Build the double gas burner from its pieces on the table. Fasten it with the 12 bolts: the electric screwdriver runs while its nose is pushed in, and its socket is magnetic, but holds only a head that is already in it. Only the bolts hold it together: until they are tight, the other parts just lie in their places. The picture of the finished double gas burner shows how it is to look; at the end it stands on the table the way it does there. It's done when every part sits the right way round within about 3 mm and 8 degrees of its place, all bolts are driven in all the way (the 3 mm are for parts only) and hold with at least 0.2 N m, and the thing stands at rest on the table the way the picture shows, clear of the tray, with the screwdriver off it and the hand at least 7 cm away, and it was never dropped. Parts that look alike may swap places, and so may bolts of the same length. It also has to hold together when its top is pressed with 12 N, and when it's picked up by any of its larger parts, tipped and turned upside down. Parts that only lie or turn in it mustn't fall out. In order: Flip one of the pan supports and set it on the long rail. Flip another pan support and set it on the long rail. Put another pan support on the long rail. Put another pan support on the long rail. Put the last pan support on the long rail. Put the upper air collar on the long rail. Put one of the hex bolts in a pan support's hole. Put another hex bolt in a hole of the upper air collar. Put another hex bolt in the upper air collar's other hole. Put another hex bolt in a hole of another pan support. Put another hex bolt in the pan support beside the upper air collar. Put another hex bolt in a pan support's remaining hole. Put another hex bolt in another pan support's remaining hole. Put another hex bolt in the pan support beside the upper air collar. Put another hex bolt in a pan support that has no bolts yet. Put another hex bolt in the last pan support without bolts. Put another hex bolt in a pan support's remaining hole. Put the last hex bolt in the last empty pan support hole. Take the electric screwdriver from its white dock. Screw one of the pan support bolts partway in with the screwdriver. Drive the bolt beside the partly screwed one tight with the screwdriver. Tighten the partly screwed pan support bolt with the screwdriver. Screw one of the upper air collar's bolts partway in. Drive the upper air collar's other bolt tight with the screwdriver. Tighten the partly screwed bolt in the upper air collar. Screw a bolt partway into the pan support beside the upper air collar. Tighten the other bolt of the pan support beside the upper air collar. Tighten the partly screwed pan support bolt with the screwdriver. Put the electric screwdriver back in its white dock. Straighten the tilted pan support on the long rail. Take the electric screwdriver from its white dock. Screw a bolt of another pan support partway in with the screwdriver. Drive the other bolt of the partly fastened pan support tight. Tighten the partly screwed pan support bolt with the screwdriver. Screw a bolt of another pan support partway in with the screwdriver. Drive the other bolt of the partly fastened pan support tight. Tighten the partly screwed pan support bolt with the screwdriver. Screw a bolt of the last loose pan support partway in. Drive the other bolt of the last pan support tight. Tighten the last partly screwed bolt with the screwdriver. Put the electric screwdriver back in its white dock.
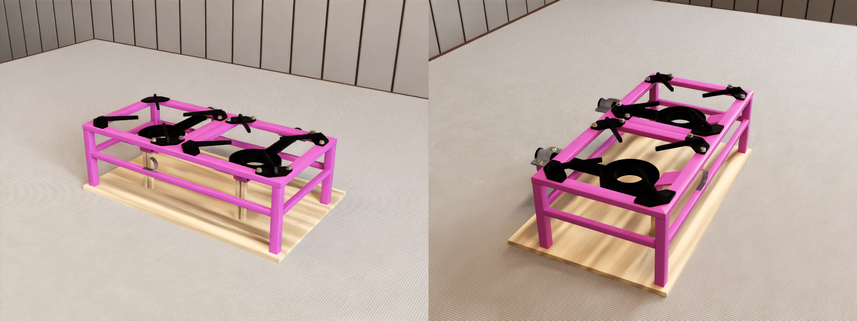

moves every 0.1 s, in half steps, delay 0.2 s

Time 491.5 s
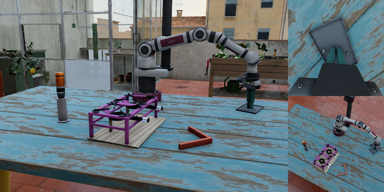C514 R639585552507600502539500408006

R437458456497504518500
R418468445496506524500
R413476444495506526500
R411482442496506528500
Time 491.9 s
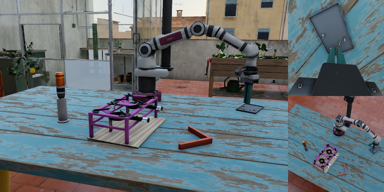C514 R629576545499600501537501407006

R409482443496506528500
R409484443496506528500
R407484443496504528500
R406484442495504526500
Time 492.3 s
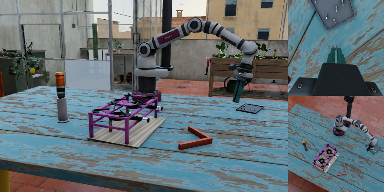C514 R610571533480598499533505406006

R404484440495504526500
R405484438496504528500
R407484437496502528500
R407486437493502527500
